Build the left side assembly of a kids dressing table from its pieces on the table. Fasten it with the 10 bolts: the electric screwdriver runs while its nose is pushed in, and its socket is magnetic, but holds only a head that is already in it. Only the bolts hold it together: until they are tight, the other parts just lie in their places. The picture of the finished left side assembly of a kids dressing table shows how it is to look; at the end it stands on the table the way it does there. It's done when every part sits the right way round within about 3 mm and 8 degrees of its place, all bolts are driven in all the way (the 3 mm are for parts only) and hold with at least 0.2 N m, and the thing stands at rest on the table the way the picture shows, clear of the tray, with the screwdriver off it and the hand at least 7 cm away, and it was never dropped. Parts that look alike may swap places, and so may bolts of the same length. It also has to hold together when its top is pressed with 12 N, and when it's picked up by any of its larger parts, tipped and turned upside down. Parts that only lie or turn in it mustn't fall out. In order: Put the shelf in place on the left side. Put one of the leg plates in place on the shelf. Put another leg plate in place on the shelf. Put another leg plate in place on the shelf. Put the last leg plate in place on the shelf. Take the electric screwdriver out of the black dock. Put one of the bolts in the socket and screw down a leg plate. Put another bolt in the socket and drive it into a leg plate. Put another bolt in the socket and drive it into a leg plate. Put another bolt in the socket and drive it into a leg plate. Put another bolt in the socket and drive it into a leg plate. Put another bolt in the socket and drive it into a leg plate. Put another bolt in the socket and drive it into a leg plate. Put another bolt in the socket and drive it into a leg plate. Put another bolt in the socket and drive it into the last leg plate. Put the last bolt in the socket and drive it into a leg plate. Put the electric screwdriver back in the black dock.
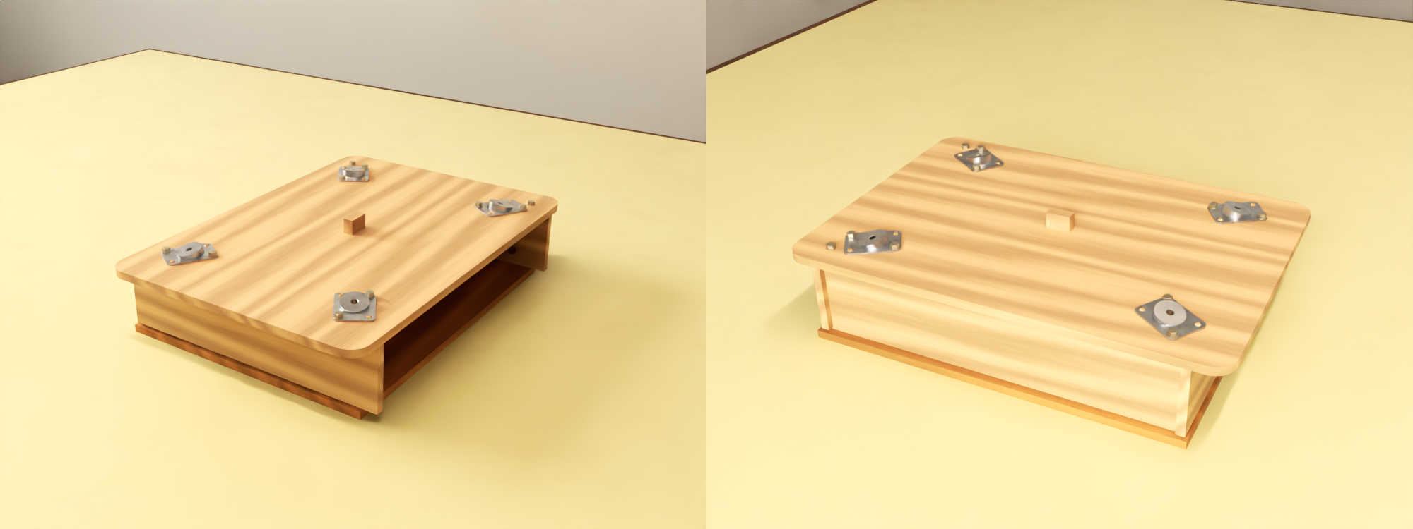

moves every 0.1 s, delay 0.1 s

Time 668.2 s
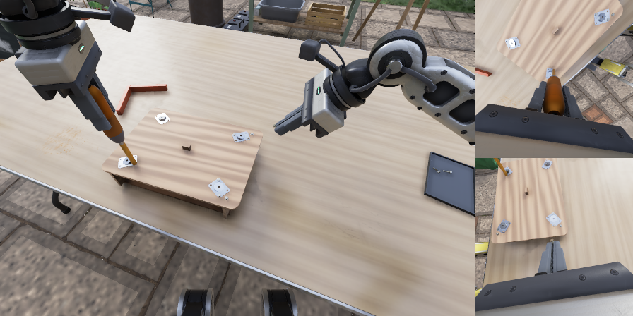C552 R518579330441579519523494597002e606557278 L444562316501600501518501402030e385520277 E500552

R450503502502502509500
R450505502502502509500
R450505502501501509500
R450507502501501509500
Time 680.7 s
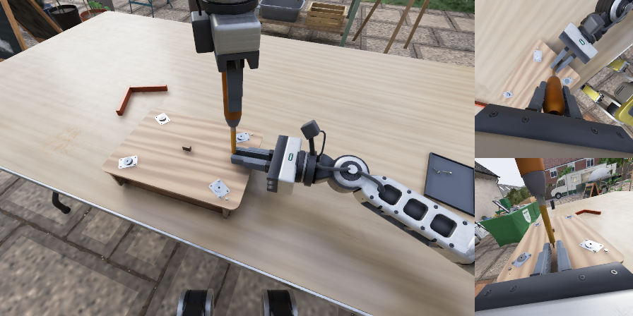C552 R498588319406512531531499595012e603582254 L498554319501600501518501402030e428511303 E500552

R506477498
R509465497
R513458497497500500500 L498498500
R521459498490502499500 L491496500
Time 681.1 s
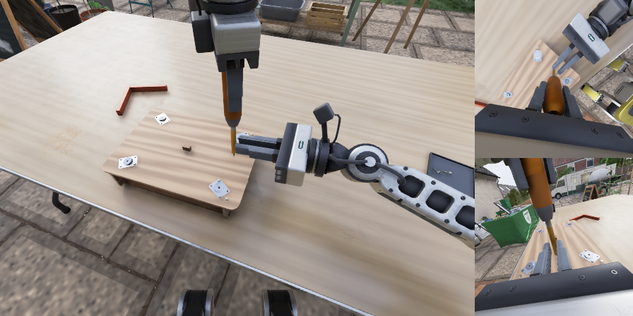C552 R501576318406512531531500595012e608575256 L498554319501600501518501402030e428511302 E500552

R528465500483505498500 L481494500
R532474501477507498500 L466495499e469498490
R535483501472508498500 L455497499
R536488501470509497500 L450499500
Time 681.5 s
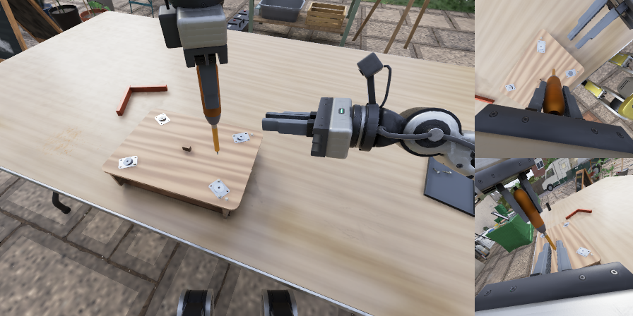C552 R514563318409524533539525589012e619558257 L487553319501600501518501402030e420511300 E500552

R536490502470509497500 L450500500
R536492502470510497500 L450500500
R536494502471511497500 L449499500
R537497503472513497500 L449499500
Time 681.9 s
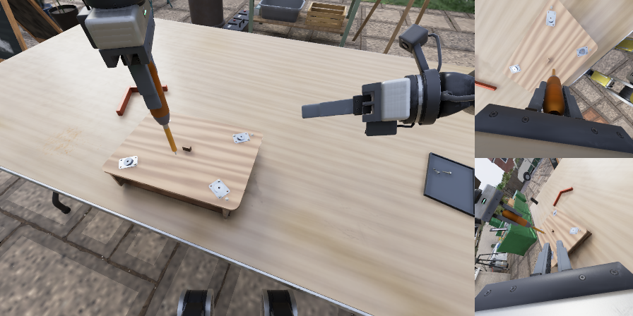C552 R530558319415543531552558562012e626544251 L464553319501600501518501402030e401514291 E500552

R537499503473515497500 L451500500
R537501502474517496500 L453500500
R536503502474517495503 L457500500
R536503502474518495500 L469503501e485502481
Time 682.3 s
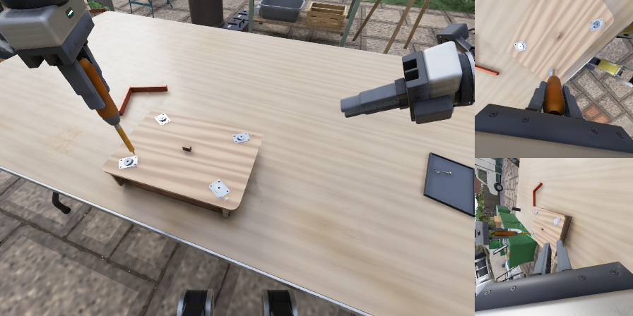C552 R548558320427562528567573514015e628535246 L441553319501600501518501402030e385518276 E500552

R537503502475519495495 L482507501
R538503502477520495500 L493510500
R538503502478521495500 L498510500
R537503502479522494500 L500506500
